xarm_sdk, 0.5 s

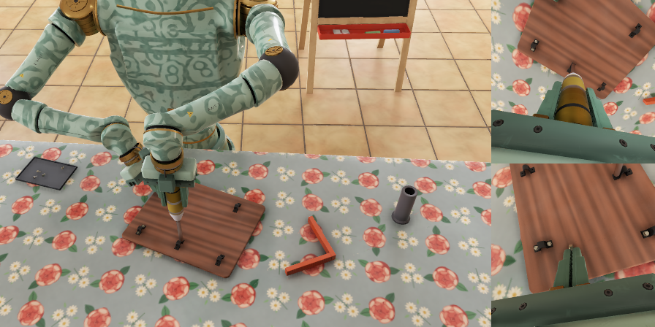R 430 3 25, 26 55 -79, 90 -43 0, 2. L 576 79 171, 1 -1 -100, 0 100 -1, 37. Base. Camera 1279 308 1012, -70 -6 -71, -8 100 -1
right.set_servo_cartesian([429.7, 3.4, 25.0, 179.7, -37.9, 65.0])
right.set_gripper_position(12)
left.set_servo_cartesian([576.0, 79.0, 170.6, -179.6, 0.6, 180.0])
left.set_gripper_position(285)
base.move(0.0, 0.0, 0.0)

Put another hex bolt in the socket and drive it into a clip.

right.set_servo_cartesian([429.5, 2.5, 21.5, 179.8, -37.4, 64.8])
right.set_gripper_position(0)
left.set_servo_cartesian([575.9, 79.3, 180.1, -179.7, 0.1, 180.0])
left.set_gripper_position(208)
base.move(0.0, -0.1, 0.0)
